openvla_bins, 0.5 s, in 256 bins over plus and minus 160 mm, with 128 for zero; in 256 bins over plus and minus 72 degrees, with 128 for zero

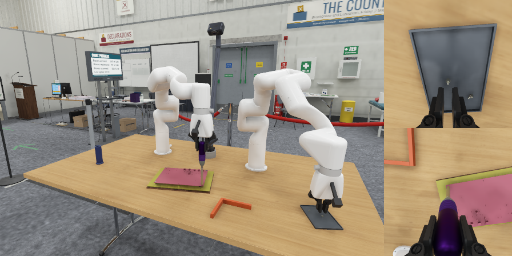R 46 82 1061, 1 98 21, -93 -6 35, 31. L 506 301 893, 2 94 33, -99 -3 14, 11. Camera 547, -1 -97 -23

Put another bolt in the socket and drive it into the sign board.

128 131 128 128 128 128 0 128 128 128 128 128 128 32
